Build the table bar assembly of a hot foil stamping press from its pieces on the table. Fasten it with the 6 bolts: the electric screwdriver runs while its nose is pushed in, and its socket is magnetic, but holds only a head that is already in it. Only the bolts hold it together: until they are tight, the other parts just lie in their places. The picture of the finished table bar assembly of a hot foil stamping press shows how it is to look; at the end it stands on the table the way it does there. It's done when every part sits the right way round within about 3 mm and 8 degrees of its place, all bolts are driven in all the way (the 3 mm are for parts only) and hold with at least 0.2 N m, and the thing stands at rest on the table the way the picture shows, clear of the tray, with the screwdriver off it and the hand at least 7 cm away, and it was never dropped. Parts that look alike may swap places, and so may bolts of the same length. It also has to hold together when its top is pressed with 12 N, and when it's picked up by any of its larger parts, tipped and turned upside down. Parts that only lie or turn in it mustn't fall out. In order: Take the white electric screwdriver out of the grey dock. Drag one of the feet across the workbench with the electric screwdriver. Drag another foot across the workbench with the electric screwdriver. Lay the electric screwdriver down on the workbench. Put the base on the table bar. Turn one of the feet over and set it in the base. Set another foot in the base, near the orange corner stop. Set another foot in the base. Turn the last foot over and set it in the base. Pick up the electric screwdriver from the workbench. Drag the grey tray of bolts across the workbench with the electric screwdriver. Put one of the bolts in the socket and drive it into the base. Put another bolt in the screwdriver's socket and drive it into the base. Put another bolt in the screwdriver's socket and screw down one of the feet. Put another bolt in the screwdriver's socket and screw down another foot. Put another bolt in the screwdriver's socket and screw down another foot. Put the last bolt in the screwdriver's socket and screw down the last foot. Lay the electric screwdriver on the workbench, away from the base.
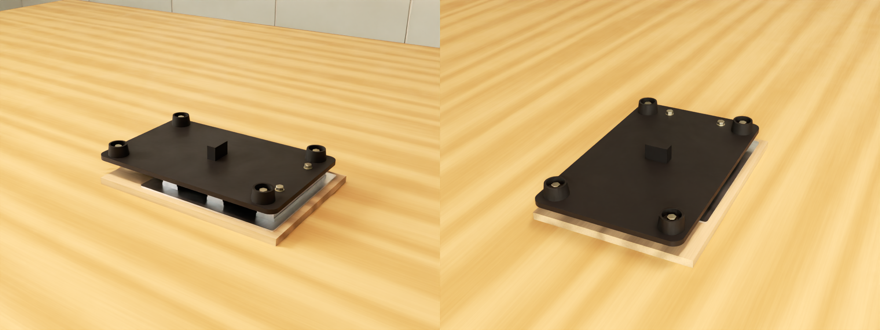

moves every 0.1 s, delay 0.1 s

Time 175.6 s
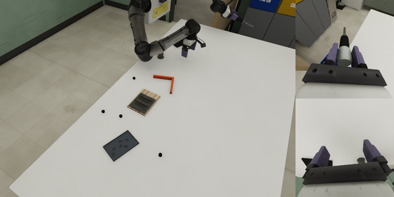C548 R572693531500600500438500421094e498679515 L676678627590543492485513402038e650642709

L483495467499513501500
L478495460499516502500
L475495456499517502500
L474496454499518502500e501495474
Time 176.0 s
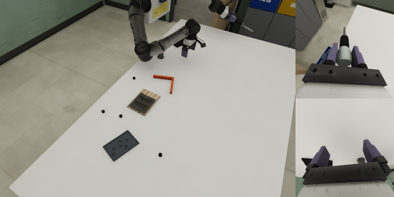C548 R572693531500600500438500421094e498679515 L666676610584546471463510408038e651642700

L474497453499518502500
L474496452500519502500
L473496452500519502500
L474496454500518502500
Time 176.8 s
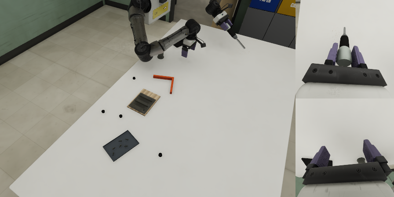C548 R572693531500600500438500421094e498679515 L644674573555551434421506439038e649639676

L469496454500518502500
L471497456501518502500
L473497457501519502500
L474496456501519502500
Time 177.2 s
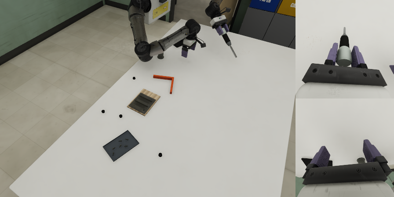C548 R572693531500600500438500421094e498679515 L631673554534554423408504462038e645637662

L473496455501518502500
L472496455501518502500
L475501461500516502500
L484512475500511501500
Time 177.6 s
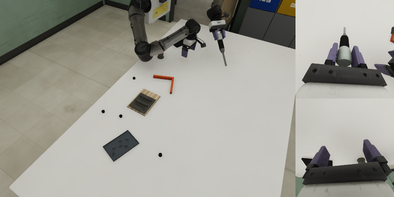C548 R572693531500600499438500421094e498679515 L619672535510556418401501489038e637635648

L492523489500507500500
L498525497500504500500
L500524500500502500500
L500521503
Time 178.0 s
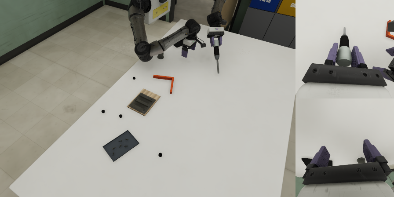C548 R572693531500600500438500421094e498679515 L615681530502557418400500498038e636641645

L499520507
L500519509
L500523510
L502523510
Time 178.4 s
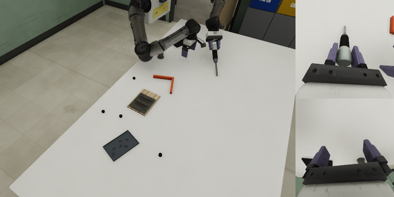C548 R572693531500600500438500421094e498679515 L615688532501555416400500499037e638648648

L503522509
L502522507
L501522507503499501500
L501522506503500501500
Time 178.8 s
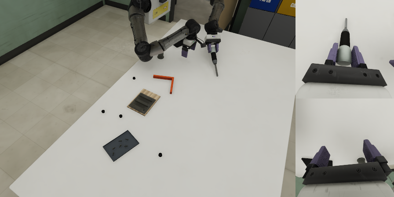C548 R572693531500600500438500421094e498679515 L615697536501555416400500499037e640654650

L502521504
L502519503
L501515502
L501512501
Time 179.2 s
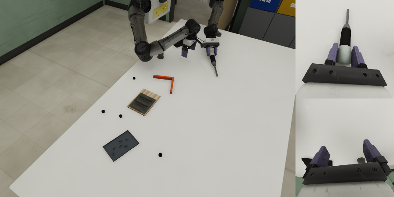C548 R572693531500600500438500421094e498679515 L616704538499555416400500500038e640659652

L501508501
hold
L501503501
hold
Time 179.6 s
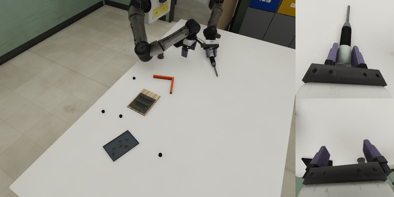C548 R572693531500600500438500421094e498679515 L616707538499555416400499500038e640660652

hold
hold
hold
hold
L501504500503499500516
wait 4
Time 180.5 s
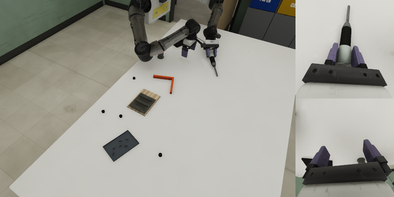C548 R572693531500600500438500421094e498679515 L616707538500555416400499500040e639660652

hold
hold
hold
hold
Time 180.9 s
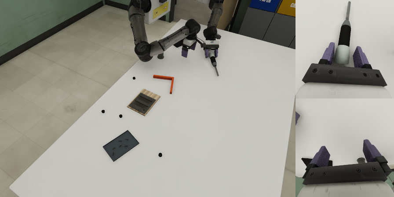C548 R572693531500600500438500421094e498679515 L616708538500557418400499499054e639659651

hold
hold
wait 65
Re496488496
Re493476492
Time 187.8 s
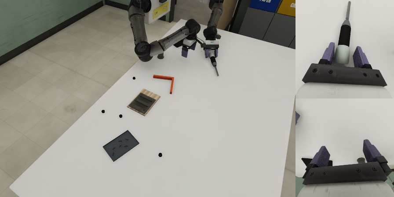C548 R572693531500600500438500421094e498677514 L616708538500557418400500499054e639659651

Re492471490
Re493471491
Re494470493
Re495470495
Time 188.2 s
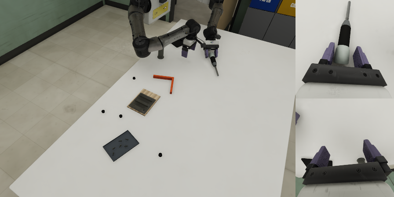C548 R572693531500600499438499421094e495664511 L616707538500557418400499499054e639659651

Re496471496
Re497472496
Re498472497
Re498472499
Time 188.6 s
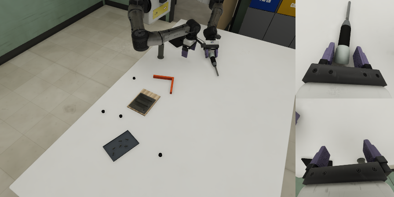C548 R572694531500600499438499421094e493652509 L616708538500557418400499499054e639660651

Re499471500
Re500471501
Re501473502
Re501481502 L499501501
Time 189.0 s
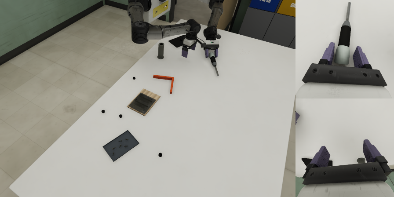C548 R572694531500600499438500421094e493640509 L616708538500557418400499499054e639660651

hold
hold
hold
hold
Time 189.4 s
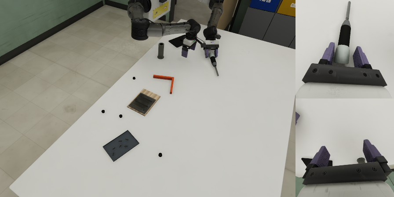C548 R572693531500600499438500421094e493638509 L616707538500557418400499499054e639659651

hold
hold
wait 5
R500500501 L500499500
R500500505500501500500 L500497500
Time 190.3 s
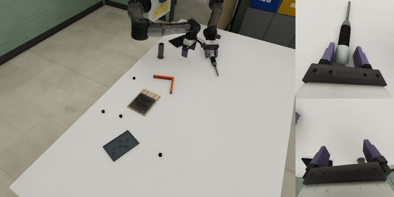C548 R572693531500600499438500421094e493638509 L616707538500557418400499499054e639659651

R500501512500502500491 L500493500
R500501522500503500500 L500486500
R500501532500504500480 L500480501
R499501541500506500500 L500478501
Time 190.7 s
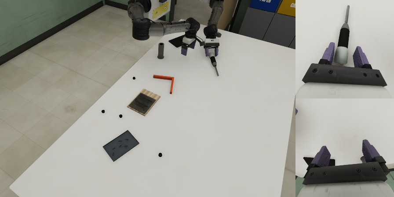C548 R572694540500600499435500424081e497638510 L616702538500557418400499499054e640655651

R499500546500507500483e520494504 L501479500
R498498550500507500500 L500485499
R498496552501507500488 L500491499
R499498553501508500500
